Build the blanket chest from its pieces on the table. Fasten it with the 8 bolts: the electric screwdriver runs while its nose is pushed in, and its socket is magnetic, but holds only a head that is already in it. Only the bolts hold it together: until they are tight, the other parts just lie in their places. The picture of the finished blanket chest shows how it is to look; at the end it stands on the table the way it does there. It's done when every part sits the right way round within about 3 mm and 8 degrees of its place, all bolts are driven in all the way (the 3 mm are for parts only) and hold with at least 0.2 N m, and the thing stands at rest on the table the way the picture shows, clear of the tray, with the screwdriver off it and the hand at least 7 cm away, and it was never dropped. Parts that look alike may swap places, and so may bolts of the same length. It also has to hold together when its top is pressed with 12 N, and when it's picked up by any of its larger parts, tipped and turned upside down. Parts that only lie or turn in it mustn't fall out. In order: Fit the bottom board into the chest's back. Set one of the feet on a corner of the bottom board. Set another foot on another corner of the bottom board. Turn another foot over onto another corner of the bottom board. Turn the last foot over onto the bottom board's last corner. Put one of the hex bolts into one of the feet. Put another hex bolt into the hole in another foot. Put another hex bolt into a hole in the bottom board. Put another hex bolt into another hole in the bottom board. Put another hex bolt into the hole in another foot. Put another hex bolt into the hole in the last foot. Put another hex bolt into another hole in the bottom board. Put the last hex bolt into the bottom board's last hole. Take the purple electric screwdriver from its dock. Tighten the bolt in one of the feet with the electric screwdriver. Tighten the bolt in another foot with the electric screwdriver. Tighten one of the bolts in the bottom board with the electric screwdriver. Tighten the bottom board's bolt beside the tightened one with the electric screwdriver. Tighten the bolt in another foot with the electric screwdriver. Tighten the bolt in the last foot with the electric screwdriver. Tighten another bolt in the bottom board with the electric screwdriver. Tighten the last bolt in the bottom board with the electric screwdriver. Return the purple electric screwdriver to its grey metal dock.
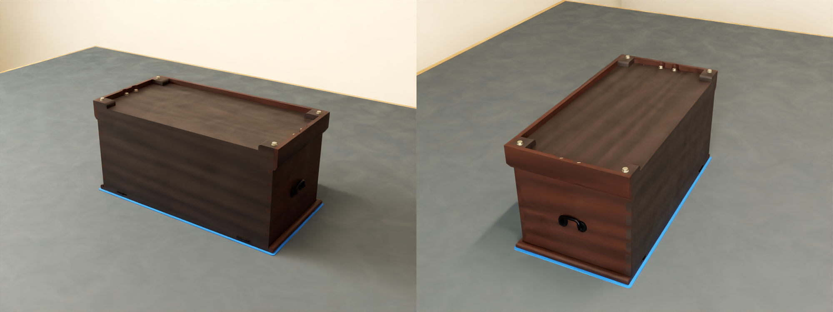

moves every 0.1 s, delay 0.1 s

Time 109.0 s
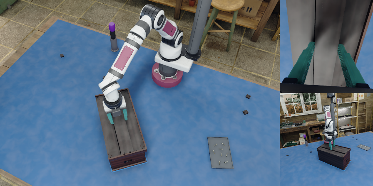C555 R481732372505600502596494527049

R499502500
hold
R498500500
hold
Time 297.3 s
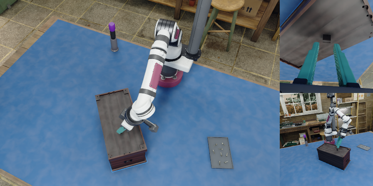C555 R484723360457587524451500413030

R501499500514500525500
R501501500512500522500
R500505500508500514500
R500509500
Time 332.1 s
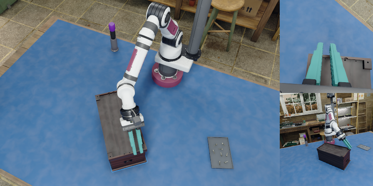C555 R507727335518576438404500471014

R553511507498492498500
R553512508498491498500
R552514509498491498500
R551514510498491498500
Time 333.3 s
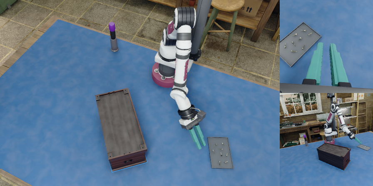C555 R572745350543568441420500441014

R546520517498491497500
R542520517498491498500
R535520516498492498500
R529519515498493498500
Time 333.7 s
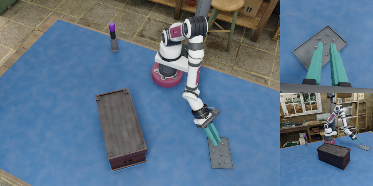C555 R590753357552566445427500431014

R522519512
R515519508500498499500
R508517504
R503514501
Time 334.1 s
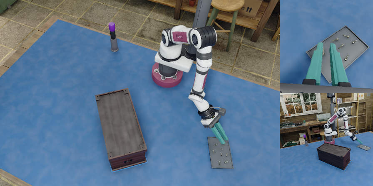C555 R599761361555564447431500428014

R500508500
hold
hold
R500500500
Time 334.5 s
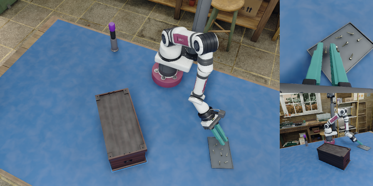C555 R599764361556564447431501428014

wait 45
R500501500
R499504500
R499506501
R499507501
R500506501
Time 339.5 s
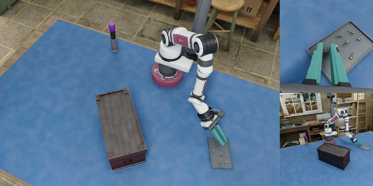C555 R599766361556564447431500428014

R500504500
R500503500
R500503500
hold
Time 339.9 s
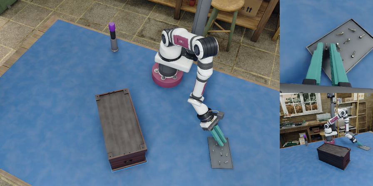C555 R599768361556564447431501428014

hold
R500501499500500500486
hold
hold
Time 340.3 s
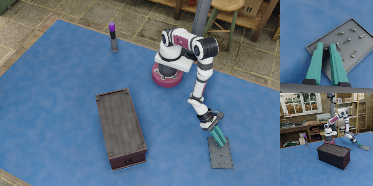C555 R599768361556564447431500428008

hold
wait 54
R500495500
R499485501
R492475502
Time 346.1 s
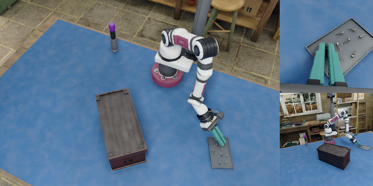C555 R599766361556564447431500428006

R481468504
R471466508
R463468512
R457473513
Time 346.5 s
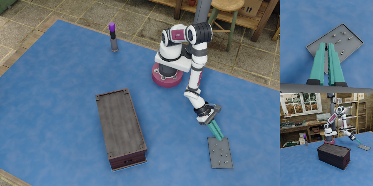C555 R589753364556564447431500428006

R454477513499499501500
R453480512496496503500
R452481513493493506500
R451482514490490510500
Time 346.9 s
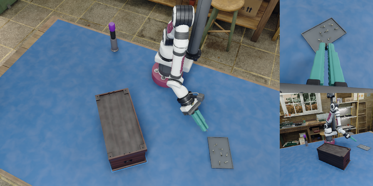C555 R569743370556563446434495425006

R452483514488488513500
R452485514487487515500
R450485514486486517500
R449486515487486519500
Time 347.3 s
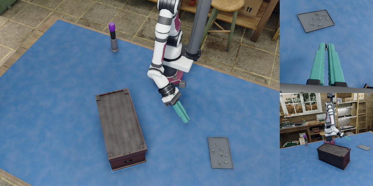C555 R548735376554563444451469418006

R450487516488487520500
R450488515489488521500
R449489514489488522500
R448489514491487524500
